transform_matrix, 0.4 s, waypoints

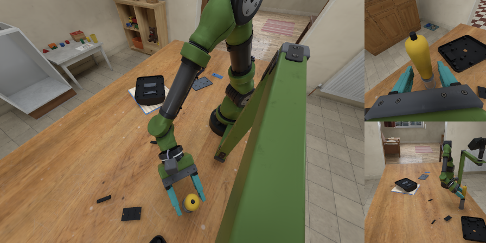R 7 410 138, -70 49 -52, 58 82 0, 62. Camera 16 436 537, 29 -51 -81, -87 -49 0
matrix: -0.430 0.575 -0.696 0.007 0.300 0.818 0.491 0.410 0.851 0.003 -0.525 0.138; gripper: 0.062

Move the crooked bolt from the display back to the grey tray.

matrix: -0.431 0.575 -0.695 0.019 0.303 0.818 0.489 0.401 0.850 0.000 -0.527 0.146
